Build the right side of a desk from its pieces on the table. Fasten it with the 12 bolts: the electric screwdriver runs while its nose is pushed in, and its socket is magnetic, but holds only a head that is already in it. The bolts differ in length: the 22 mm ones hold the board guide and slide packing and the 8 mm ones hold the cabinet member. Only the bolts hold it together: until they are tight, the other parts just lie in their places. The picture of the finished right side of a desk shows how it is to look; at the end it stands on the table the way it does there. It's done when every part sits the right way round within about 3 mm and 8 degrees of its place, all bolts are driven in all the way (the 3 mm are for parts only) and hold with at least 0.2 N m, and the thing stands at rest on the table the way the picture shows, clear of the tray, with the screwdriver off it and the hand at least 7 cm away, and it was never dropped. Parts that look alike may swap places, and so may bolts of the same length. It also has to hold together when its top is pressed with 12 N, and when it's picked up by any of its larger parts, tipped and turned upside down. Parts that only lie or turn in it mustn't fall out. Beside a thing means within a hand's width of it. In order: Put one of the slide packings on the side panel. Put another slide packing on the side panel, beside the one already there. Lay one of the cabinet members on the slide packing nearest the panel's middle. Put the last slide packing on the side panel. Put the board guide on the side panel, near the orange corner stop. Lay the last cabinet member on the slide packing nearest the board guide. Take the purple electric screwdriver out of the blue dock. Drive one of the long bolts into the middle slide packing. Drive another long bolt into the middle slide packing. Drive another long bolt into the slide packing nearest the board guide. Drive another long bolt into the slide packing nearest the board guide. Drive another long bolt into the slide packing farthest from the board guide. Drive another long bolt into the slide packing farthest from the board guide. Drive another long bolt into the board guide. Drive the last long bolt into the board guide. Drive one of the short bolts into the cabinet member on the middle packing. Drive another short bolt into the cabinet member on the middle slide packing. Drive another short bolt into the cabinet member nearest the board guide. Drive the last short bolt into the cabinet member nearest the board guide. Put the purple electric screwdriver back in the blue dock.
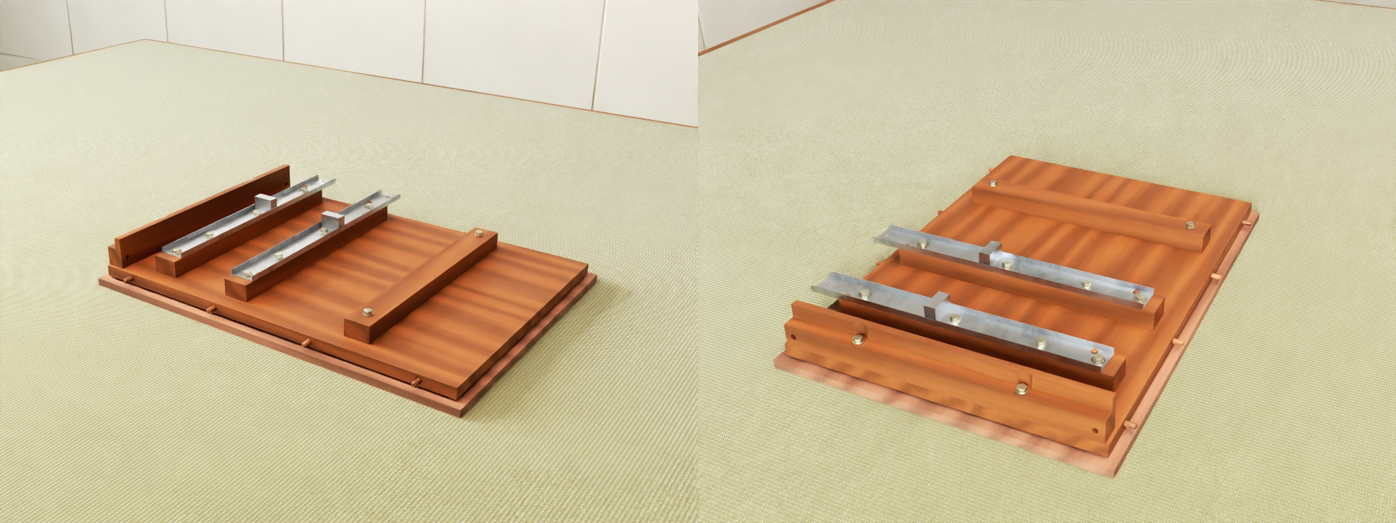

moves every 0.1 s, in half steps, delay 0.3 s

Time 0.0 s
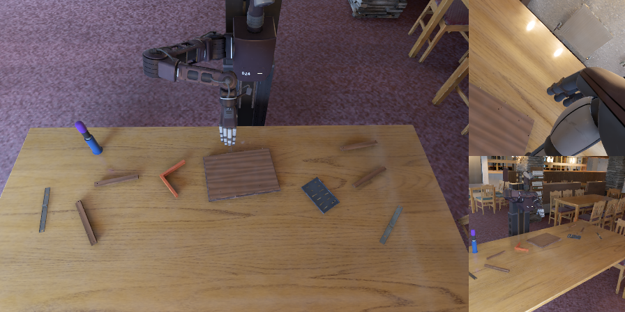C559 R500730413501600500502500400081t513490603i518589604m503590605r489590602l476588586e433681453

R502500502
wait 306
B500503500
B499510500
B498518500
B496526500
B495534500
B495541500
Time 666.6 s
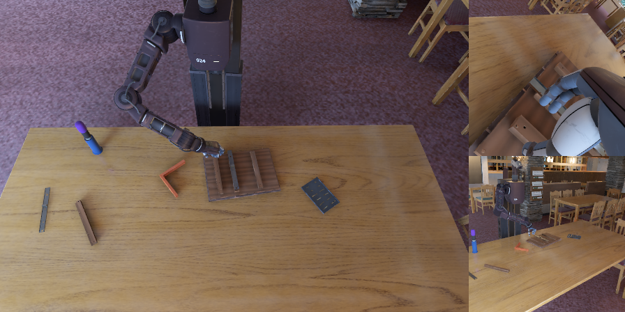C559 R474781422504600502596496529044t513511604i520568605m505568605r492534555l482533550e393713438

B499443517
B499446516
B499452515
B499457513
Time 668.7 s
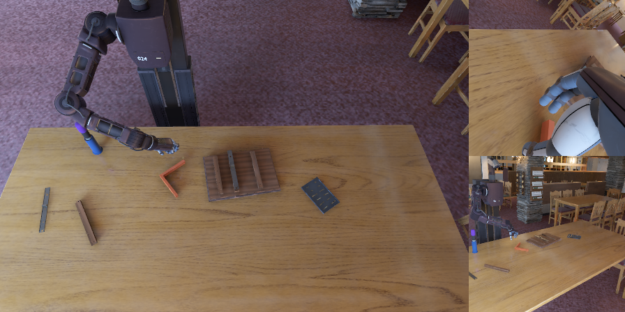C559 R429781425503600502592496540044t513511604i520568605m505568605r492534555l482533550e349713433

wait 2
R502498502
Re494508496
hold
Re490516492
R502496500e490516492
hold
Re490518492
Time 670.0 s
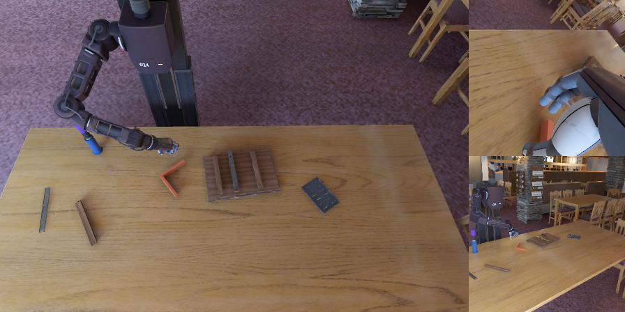C559 R429781425503600502592496540044t513511604i520568605m505568605r492534555l482533550e347718431

Re492522490
Re492522492
R502500502e494522492
hold
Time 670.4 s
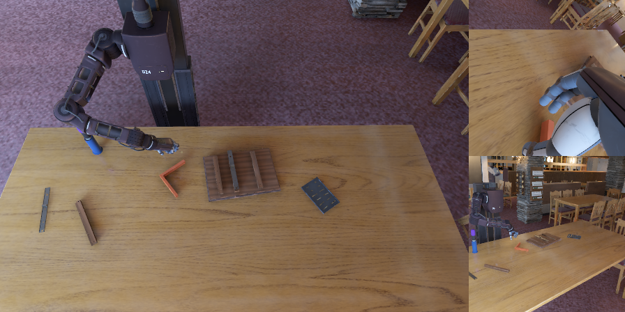C559 R429781425503600502592496540044t513511604i520568605m505568605r492534555l482533550e345723429

Re496518496
hold
Re496518496
R502500500
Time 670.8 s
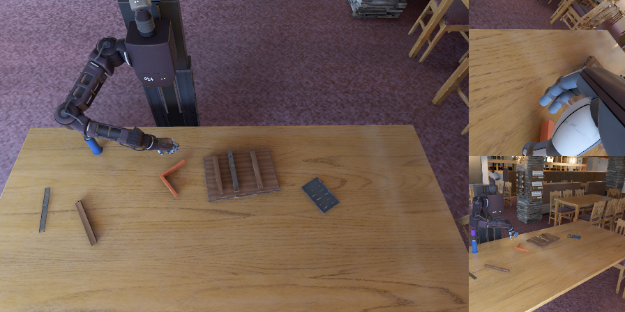C559 R429781425503600502592496540044t513511604i520568605m505568605r492534555l482533550e344726428

hold
hold
hold
hold
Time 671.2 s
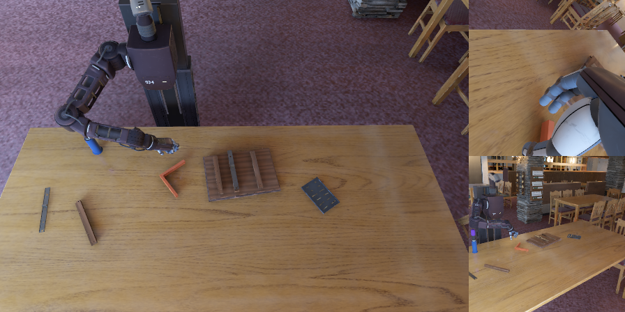C559 R429781425503600502592496540044t513511604i520568605m505568605r492534555l482533550e343728428

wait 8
R500500500
R498498498502504502500
R494498494502510506500
R488496486504516512500
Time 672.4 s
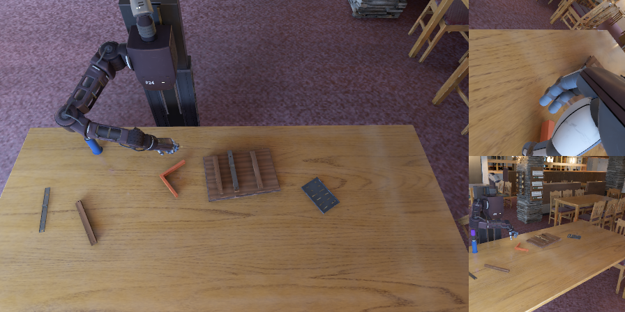C559 R429781425503600502592496540044t513511604i520568605m505568605r492534555l482533550e343728428

R482494478506522516500
R478490472510528520500
R476490470510530522500
R474490468510532522500
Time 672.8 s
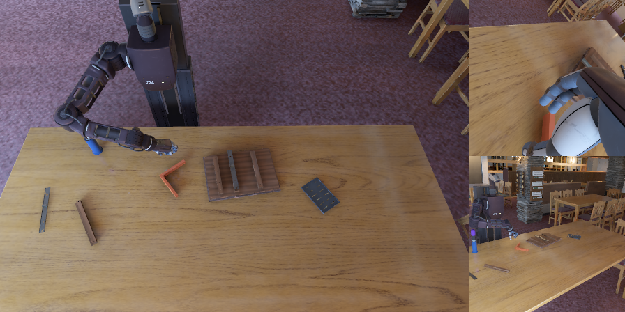C559 R426781422497600505595501531044t513511604i520568605m505568605r492534555l482533550e343726428

R474492470510532522500
R474492470510532522500
R474492470508534522500
R474490468506534520500
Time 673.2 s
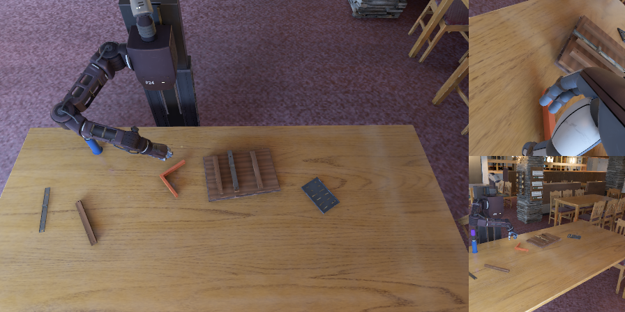C559 R421779416485598515599513511044t513511604i520568605m505568605r492534555l482533550e342722427

R474490468504536520500
R474490468504536520500e500472496
R474492468504536520500
R474492468504536520500
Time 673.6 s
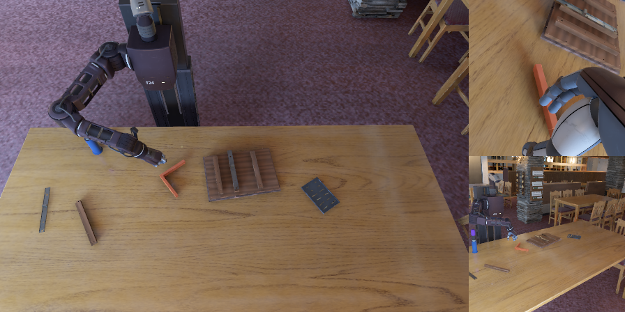C559 R415777410476594524596527489044t513511604i520568605m505568605r492534555l482533550e342718426

R472490468504536518500
R472490470502538518500
R472490470500538516500
R474492472498536516500
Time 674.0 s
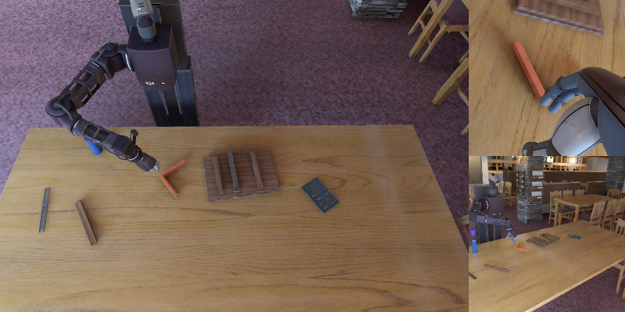C559 R408775403472589535584541465044t513511604i520568605m505568605r492534555l482533550e343714426

R474492472498534514500
R474492472498536514500
R472492472498538516500
R472490472496538516500e504470498
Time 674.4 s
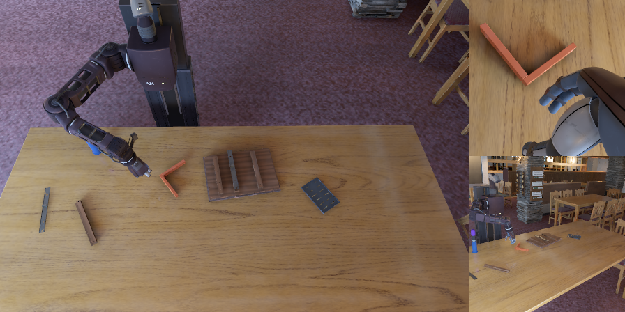C559 R403774398472587541571548447044t513511604i520568605m505568605r492534555l482533550e342711426

R472490472496538514500e506460498
R472490470492538512500
R472492472492538512500
R470490472492538512500
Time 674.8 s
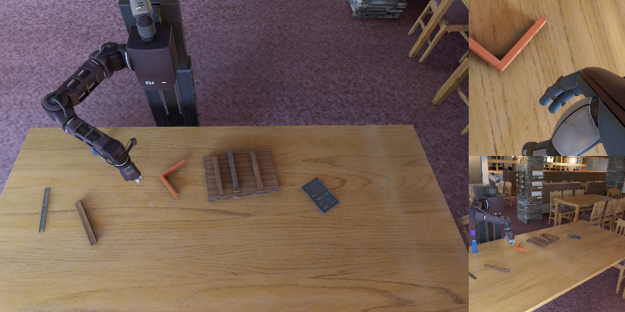C559 R397772392475585547550553431044t513511604i520568605m505568605r492534555l482533550e343706426

R472490472492540512500e502482502
R472490472490540512500e508468500
R474488474490538512500
R474488476490536510500
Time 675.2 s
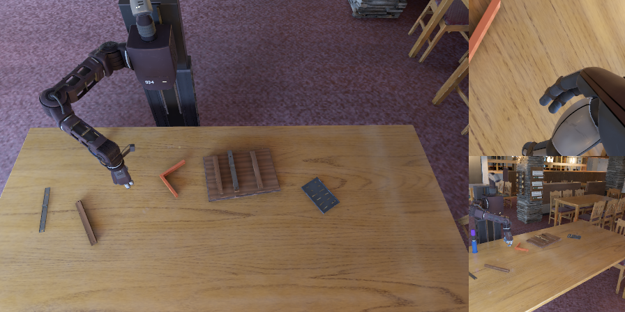C559 R391771387482585548525552418044t513511604i520568605m505568605r492534555l482533550e343703426

R474490476488536510500
R472490474486536508500
R472490472486536508500e502486502
R472490474484536508500
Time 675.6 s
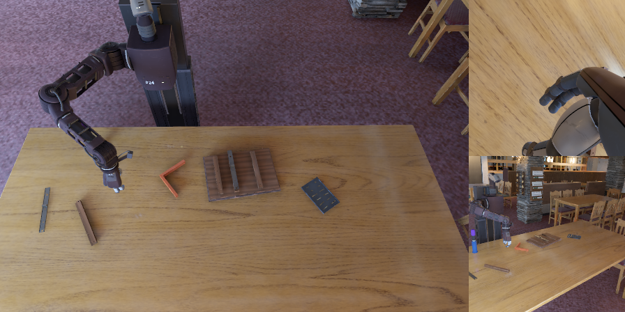C559 R386769381488588547500547412044t513511604i520568605m505568605r492534555l482533550e343698426

R474488474484538508500
R474488476484538508500
R474490476484538508500
R474490476482536506500
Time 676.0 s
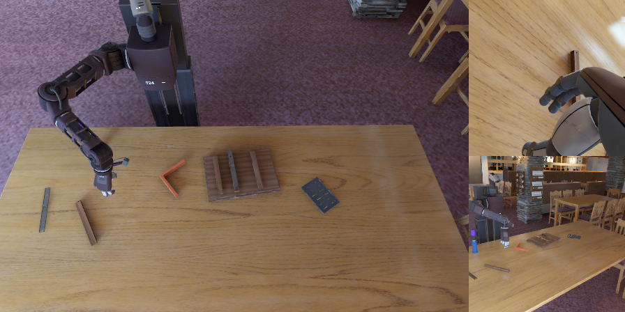C559 R380767375494592540475537411044t513511604i520568605m505568605r492534555l482533550e344696426

R474490476480536506500
R472490476480536506500
R474492476478536504500
R474492476478534504500
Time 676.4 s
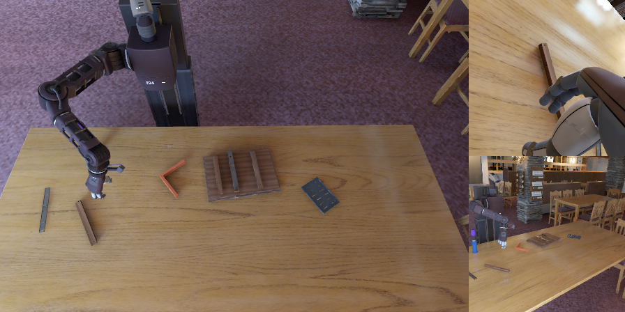C559 R375765370499595530452526416044t513511604i520568605m505568605r492534555l482533550e344696426

R474492478478532504500e504494500
R476490480480532504500
R478490480480532504500e514488496
R480490480480530504500
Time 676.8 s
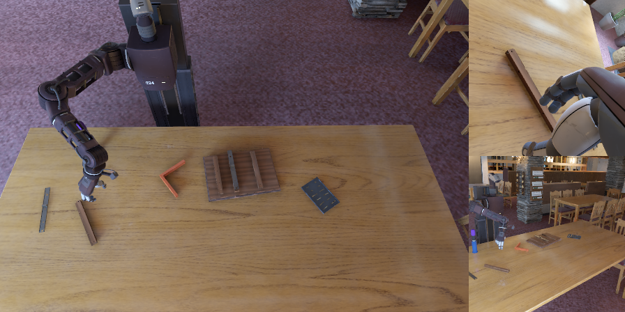C559 R368764364502599514431512429044t513511604i520568605m505568605r492534555l482533550e344695426

R484492484482526504500e514488496
R488494490488518502500
R492496494494510502500
hold
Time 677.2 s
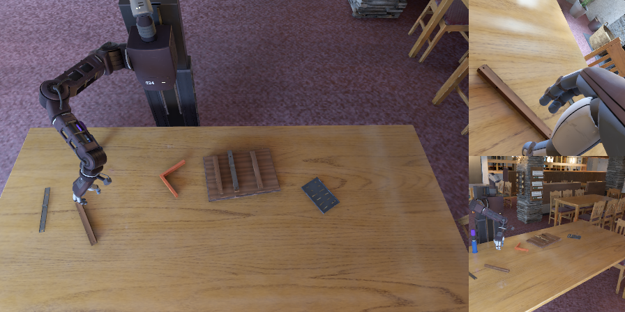C559 R365763360502600503419503441044t513511604i520568605m505568605r492534555l482533550e347694425

hold
R502498502498500500500
hold
hold
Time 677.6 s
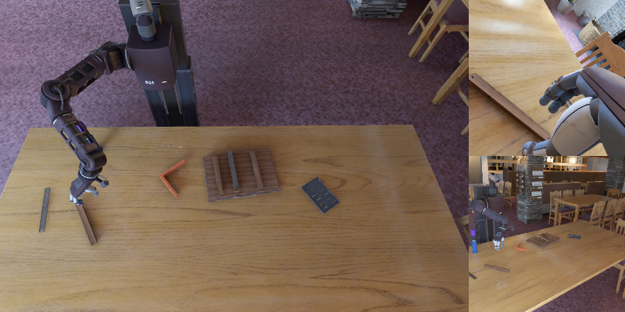C559 R363762359501600500417501445044t513511604i520568605m505568605r492534555l482533550e348693425

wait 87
Ri499499500
Rt501507498i498498502m500493498
Rt502519488i496485502m499482489
Rt504524473i495477500m500473474
Rt504517468i496478498m501477463
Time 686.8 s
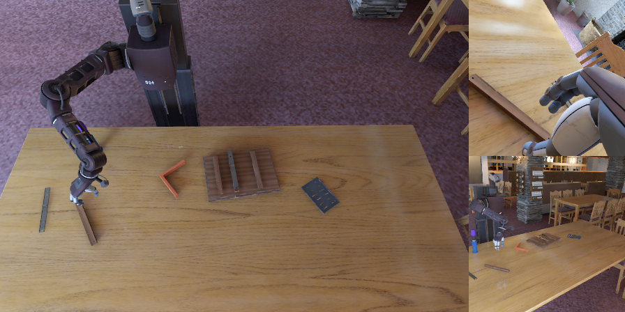C559 R363762359501600499417501445041t513513604i519567606m505566604r492534555l482533550e347693425

Rt502507478i499488498m501488471l499500500
Rt501501489i500496499
Rt500500495i500496499
Rm500500499
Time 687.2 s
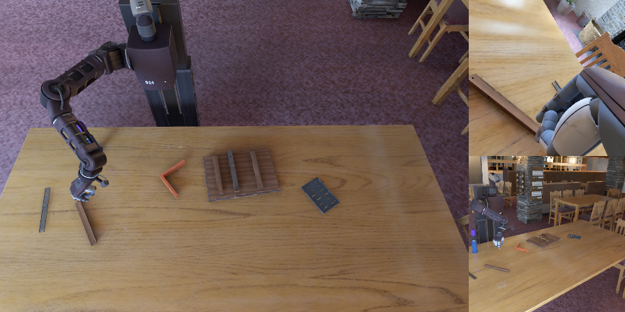C559 R363762359501600499417501445000t517537572i514544606m505537567r492534555l482533550e347693425

hold
R496508498
R486522490
R470544478
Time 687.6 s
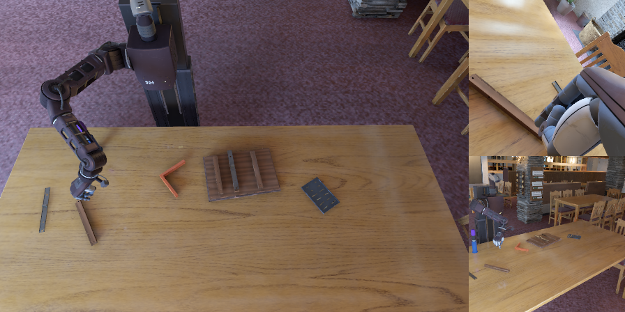C559 R363762359501600499417501445000t518537568i514540605m505536563r492534555l481533550e347693425

R453562465
R445576459
R443580457
R447578463500500500500
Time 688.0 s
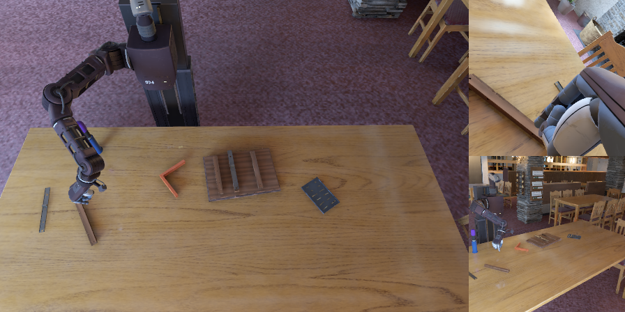C559 R358770355501600500416501445000t517537568i514540605m505536563r492534555l481533550e348699424

R456574469
R470566478
R486556490
R498540500
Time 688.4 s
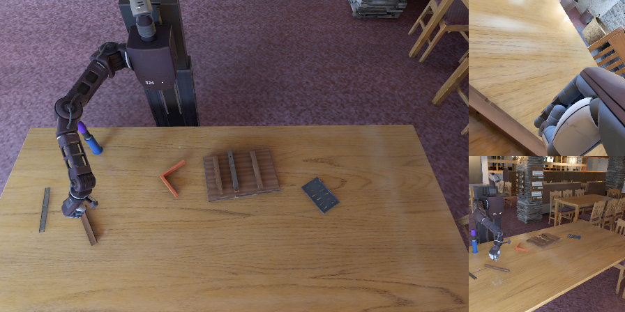C559 R347786347502600501416502445000t517537568i514540605m505536563r492534555l481533550e353715422

R506524504
R508512504
R510502506
R512496508
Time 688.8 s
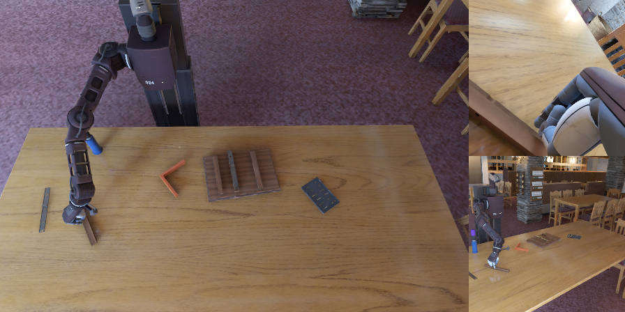C559 R346795346502600500416502445000t517537568i514540605m505536563r492534555l481533550e357723422

R512492510
R510492510
R510492510
R512492510
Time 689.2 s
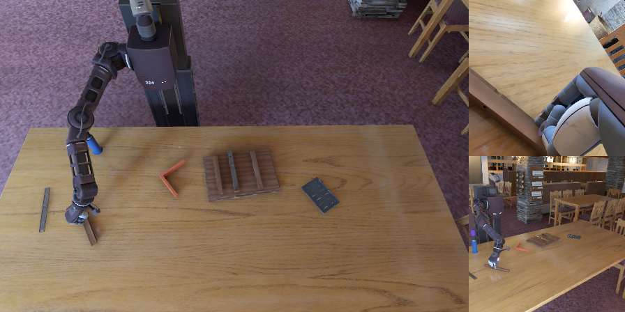C559 R348795347501600500416501445000t517537568i514540605m505536563r492534555l481533550e356722422

R514492508e490498502
R514490508
R512492508
R512492508
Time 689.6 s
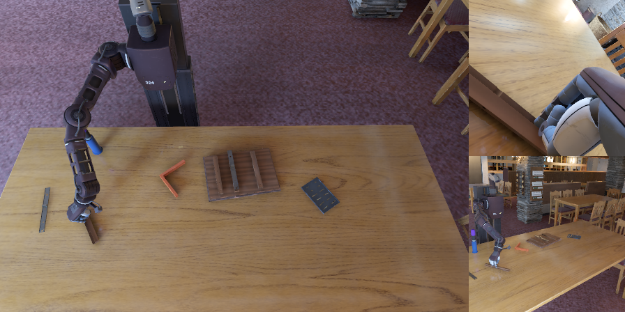C559 R349794349501600500416501445000t517537568i514540605m505536563r492534555l481533550e354720422

R512496510
R514496510
R512496510
R512496508
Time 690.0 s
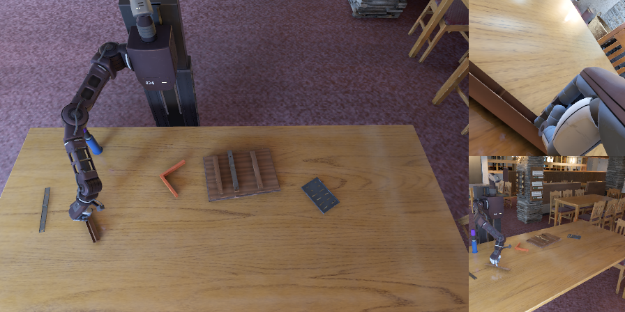C559 R352793350501600500416501445000t517537568i514540605m505536563r492534555l481533550e353719422

R512496508
R512490508
R510482508
R510466510
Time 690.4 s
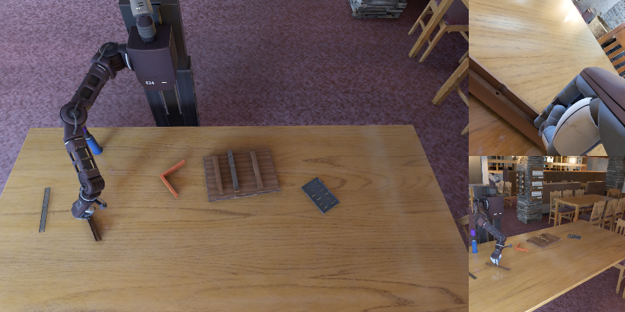C559 R354792351501600500416501445000t517537568i514540605m505536563r492534555l481533550e352718422

R514450512
R526432522e484448504
R541422533
R551414543e486426508
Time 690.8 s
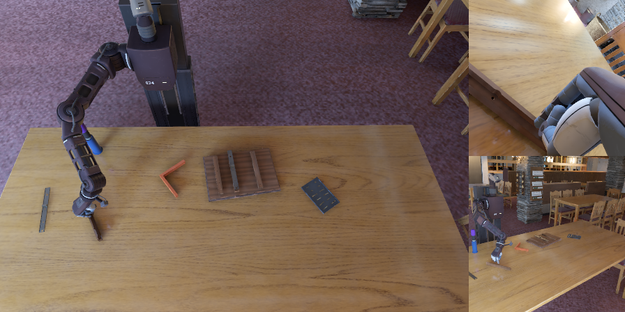C559 R356786353501600500416501445000t517537568i514540605m505536563r492534555l481533550e350714423

R553412547e498418508
R545420541e506422510
R534436531e512436508
R522464520
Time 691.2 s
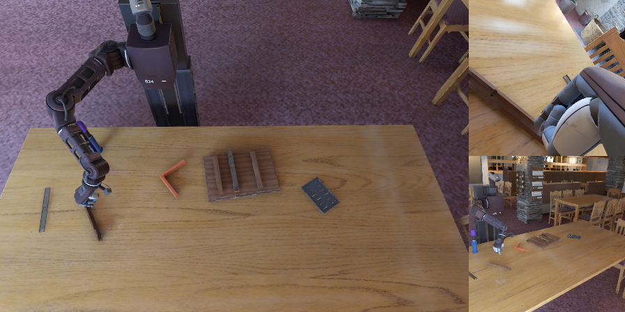C559 R364771360501600499417501445000t517537568i514540605m505536563r492534555l481533550e347700424

hold
R504496504
hold
R502498502
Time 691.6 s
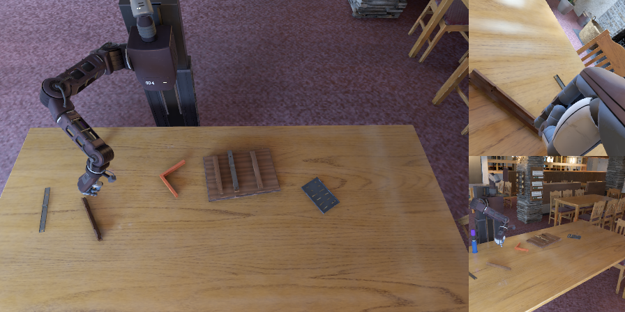C559 R369762364501600500416501445000t517537568i514540605m505536563r492534555l481533550e349691425

hold
Rt500500501i500502501
Rt500499513i499513503m500501508
Rt498486531i500528504m499510527
Rt496462534i501541500m499534539l501500500
Rt496458521i504535497m500546530
